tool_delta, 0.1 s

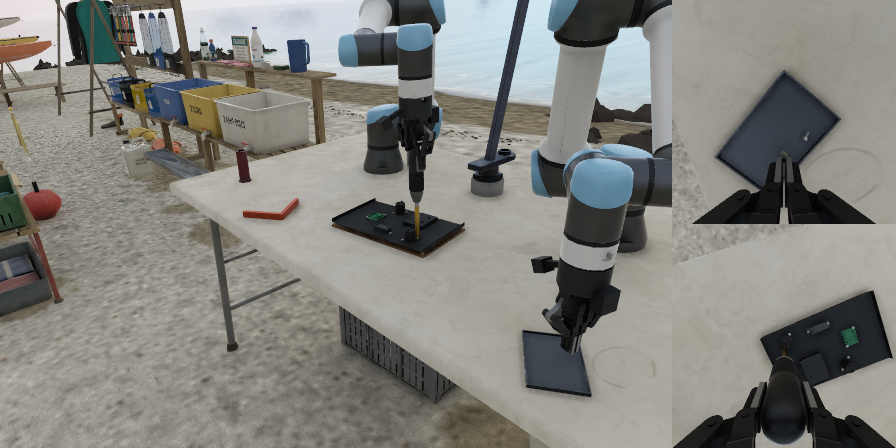R 170 357 1135, 2 100 0, -39 1 92, 36. L 357 529 661, -1 100 1, 92 0 39, 2. Camera 590, -2 41 91, 100 6 0

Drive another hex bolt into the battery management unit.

R501501502499502500485 L523501489500510500498
